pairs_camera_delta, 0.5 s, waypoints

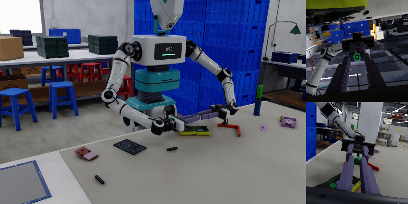R 237 85 1450, 83 -16 54, 56 27 -78, 14. L 264 78 1466, -84 14 -52, 54 27 -80, 32. Base. Camera 1401, 3 -95 -31

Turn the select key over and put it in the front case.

R: position x=+0 y=+0 z=+0 grip=-1 | L: position x=-7 y=+0 z=-4 rotation rx=+0.3 ry=+1.7 rz=-0.1 | base forward=+0 left=+0 turn_left=+0.0
